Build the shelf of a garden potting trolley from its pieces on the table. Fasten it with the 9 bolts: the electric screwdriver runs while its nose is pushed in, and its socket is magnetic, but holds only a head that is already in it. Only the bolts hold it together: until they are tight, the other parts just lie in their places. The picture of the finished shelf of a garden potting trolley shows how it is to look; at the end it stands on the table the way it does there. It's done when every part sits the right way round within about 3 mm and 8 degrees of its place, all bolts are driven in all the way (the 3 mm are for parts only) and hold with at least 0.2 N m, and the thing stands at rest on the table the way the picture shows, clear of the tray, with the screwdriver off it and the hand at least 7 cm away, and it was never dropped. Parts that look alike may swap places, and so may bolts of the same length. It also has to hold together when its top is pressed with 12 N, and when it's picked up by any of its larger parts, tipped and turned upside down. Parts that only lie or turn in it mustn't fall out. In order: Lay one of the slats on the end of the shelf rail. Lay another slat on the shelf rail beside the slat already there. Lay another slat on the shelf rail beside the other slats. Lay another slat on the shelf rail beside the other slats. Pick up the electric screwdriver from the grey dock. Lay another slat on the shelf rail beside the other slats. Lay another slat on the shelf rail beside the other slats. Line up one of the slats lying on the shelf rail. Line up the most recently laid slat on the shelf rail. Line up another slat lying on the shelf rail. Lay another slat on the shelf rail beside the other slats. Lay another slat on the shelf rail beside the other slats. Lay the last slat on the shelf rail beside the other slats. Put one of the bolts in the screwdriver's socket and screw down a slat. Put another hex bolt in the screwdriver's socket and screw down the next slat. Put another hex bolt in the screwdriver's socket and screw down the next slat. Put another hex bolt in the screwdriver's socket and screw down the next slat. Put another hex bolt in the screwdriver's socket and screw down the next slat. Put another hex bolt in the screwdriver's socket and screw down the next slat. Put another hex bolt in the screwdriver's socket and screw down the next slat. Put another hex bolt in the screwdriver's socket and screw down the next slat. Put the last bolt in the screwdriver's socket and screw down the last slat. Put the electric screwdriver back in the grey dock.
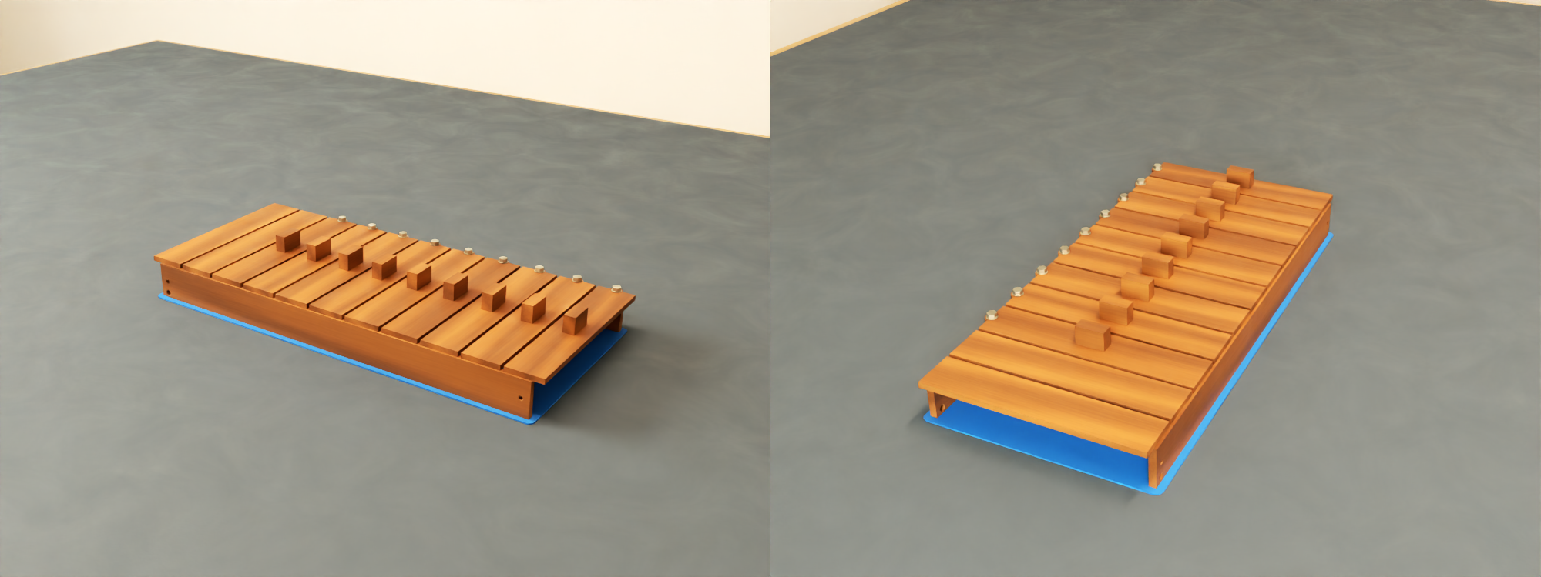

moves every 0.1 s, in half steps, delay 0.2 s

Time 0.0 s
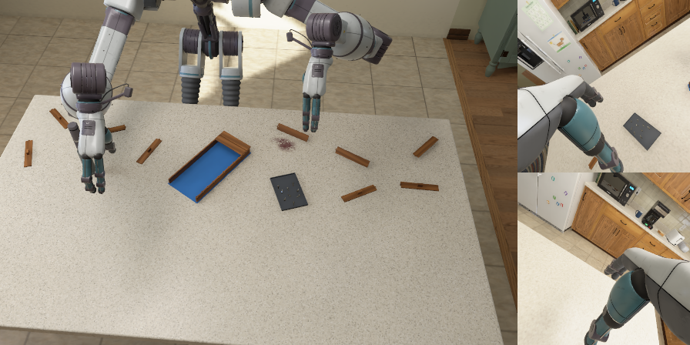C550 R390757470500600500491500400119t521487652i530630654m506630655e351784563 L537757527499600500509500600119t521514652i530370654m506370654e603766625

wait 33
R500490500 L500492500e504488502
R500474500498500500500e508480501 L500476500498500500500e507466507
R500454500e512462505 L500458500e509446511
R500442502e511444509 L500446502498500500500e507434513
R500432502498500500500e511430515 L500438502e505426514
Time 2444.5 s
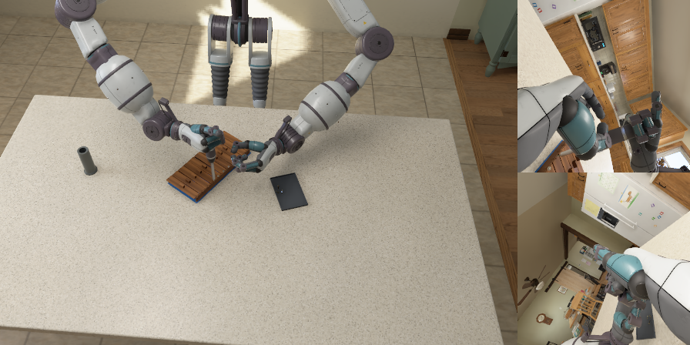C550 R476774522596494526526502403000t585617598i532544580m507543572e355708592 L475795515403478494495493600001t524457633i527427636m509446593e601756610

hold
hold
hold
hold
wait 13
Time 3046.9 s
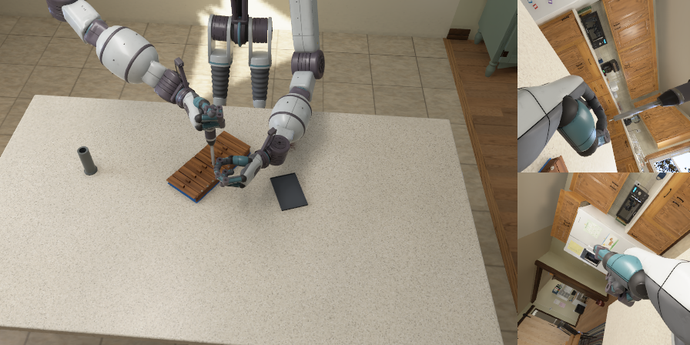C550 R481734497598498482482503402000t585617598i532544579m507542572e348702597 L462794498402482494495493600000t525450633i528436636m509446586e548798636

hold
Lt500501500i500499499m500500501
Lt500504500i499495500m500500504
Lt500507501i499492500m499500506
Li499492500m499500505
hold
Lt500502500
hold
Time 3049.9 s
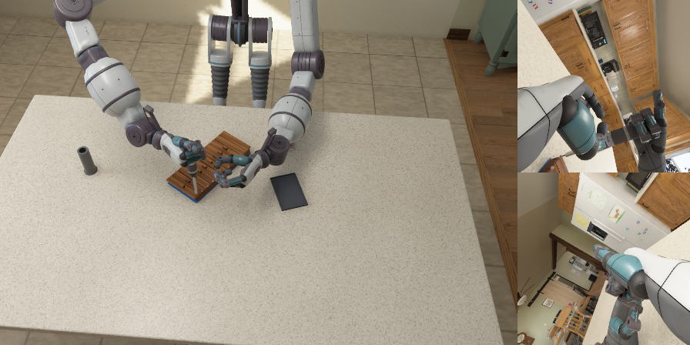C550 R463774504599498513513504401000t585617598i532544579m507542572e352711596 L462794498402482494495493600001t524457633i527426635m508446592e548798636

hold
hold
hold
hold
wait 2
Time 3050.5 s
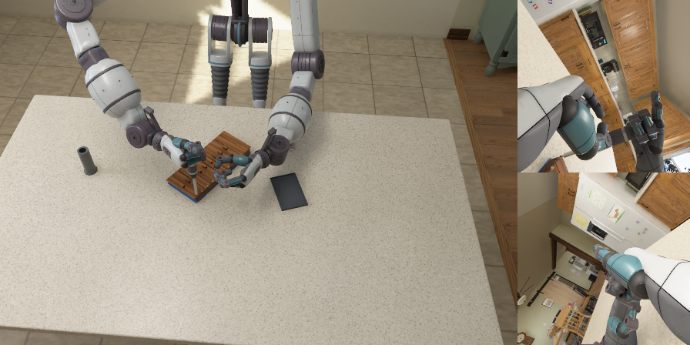C550 R463775504599498513513504401000t585617598i532544579m507542572e352712596 L462794498402482494495493600001t524457633i527426635m508446592e548798636

hold
hold
hold
hold
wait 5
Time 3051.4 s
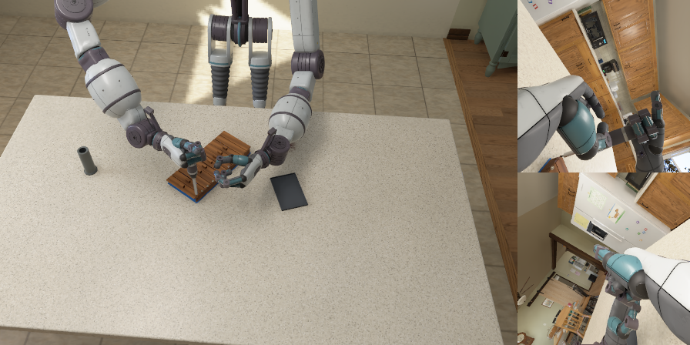C550 R463775504599498513513504401000t585617598i532544579m507542572e352712596 L462794498402482494495493600001t524457633i527426635m508446592e548798636

hold
hold
hold
hold
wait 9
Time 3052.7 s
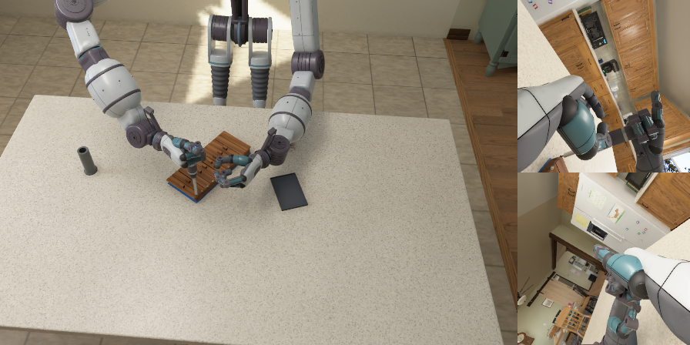C550 R463775504599498513513504401000t585617598i532544579m507542572e352712596 L462794498402482494495493600001t524457633i527426635m508446592e548798636

hold
hold
hold
hold
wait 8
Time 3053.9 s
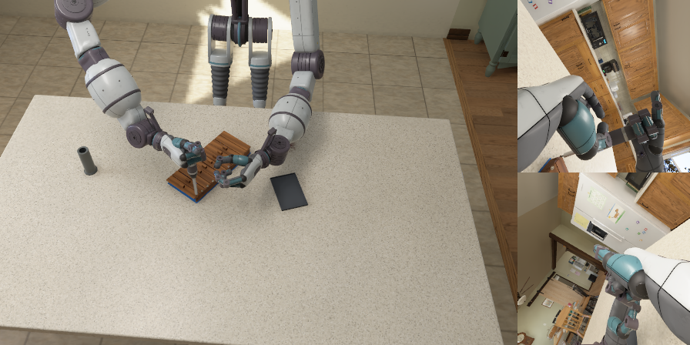C550 R463775504599498513513504401000t585617598i532544579m507542572e352712596 L462794498402482494495493600001t524457633i527426635m508446592e548798636

hold
hold
hold
hold
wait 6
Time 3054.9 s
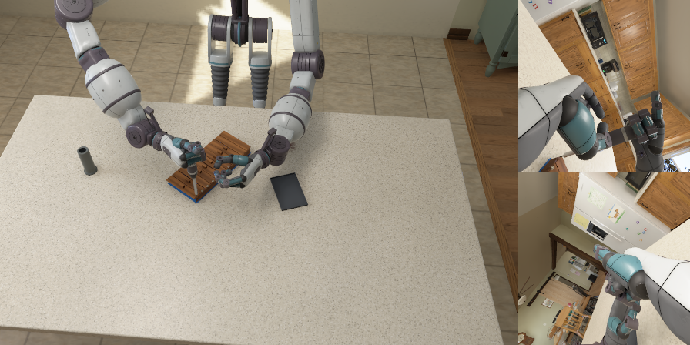C550 R463775504599498513513504401000t585617598i532544579m507542572e352712596 L462794498402482494495493600001t524457633i527426635m508446592e548798636

hold
hold
hold
hold
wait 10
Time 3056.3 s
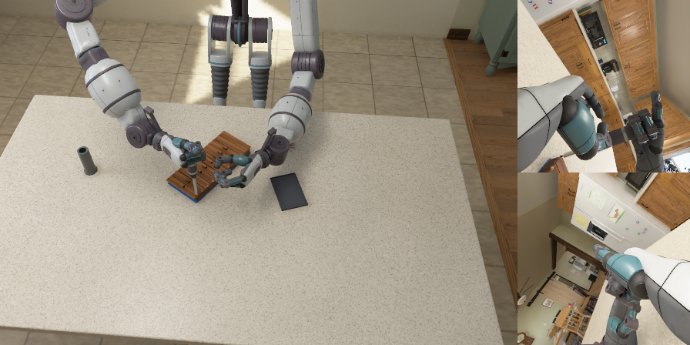C550 R463775504599498513513504401000t585617598i532544579m507542572e352712596 L462794498402482494495493600001t524457633i527426635m508446592e548798636

hold
hold
hold
hold
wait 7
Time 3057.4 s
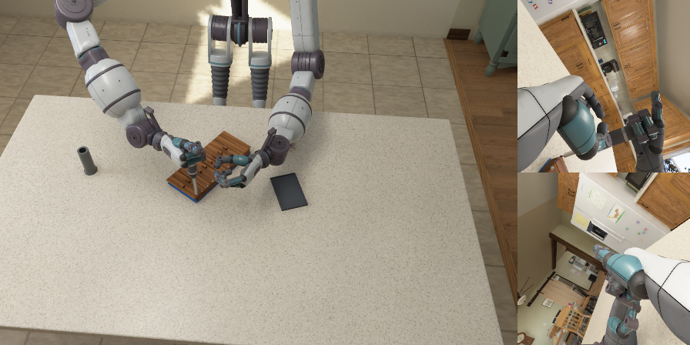C550 R463775504599498513513504401000t585617598i532544579m507542572e352712596 L462794498402482494495493600001t524457633i527426635m508446592e548798636

hold
hold
hold
hold
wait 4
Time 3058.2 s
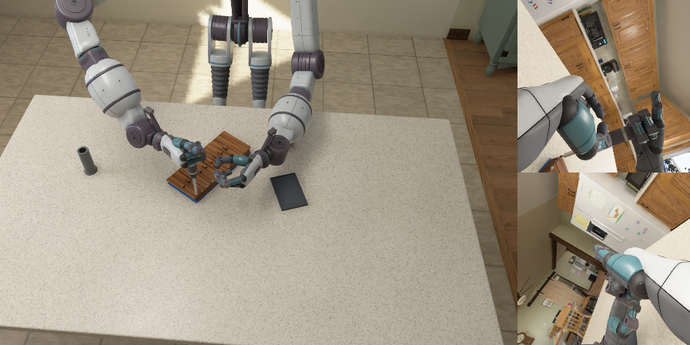C550 R463775504599498513513504401000t585617598i532544579m507542572e352712596 L462794498402482494495493600001t524457633i527426635m508446592e548798636

hold
hold
hold
hold
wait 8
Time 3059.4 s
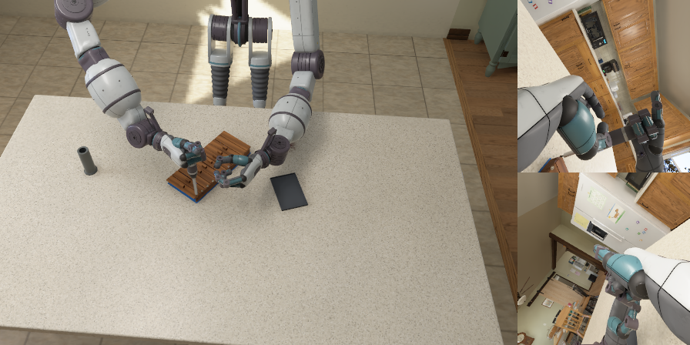C550 R463775504599498513513504401000t585617598i532544579m507542572e352712596 L462794498402482494495493600001t524457633i527426635m508446592e548798636

hold
hold
hold
hold
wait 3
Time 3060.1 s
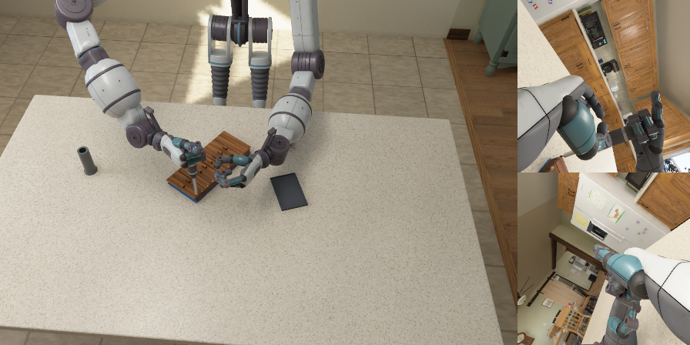C550 R463775504599498513513504401000t585617598i532544579m507542572e352712596 L462794498402482494495493600001t524457633i527426635m508446592e548798636

hold
hold
hold
hold
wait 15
